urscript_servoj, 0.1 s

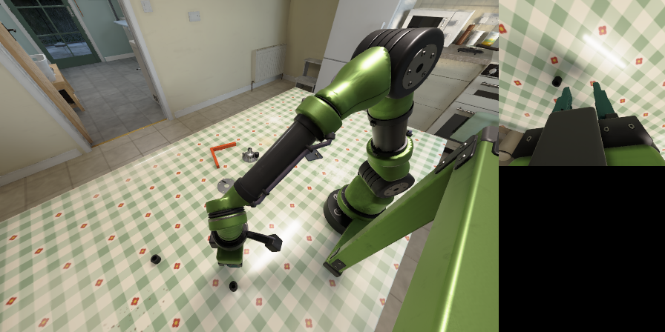R joints -53 27 17 105 -26 58 16, 160 379 81, 0 -1 -100, 69 -72 1, 42. Camera 38 445 547, 50 -47 -73, -69 -73 0
servoj([-0.9323, 0.4742, 0.3013, 1.8322, -0.4575, 1.0120, 0.2870])
rq_move(140)

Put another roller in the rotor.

servoj([-0.9385, 0.5566, 0.4075, 1.7490, -0.5542, 1.0452, 0.2938])
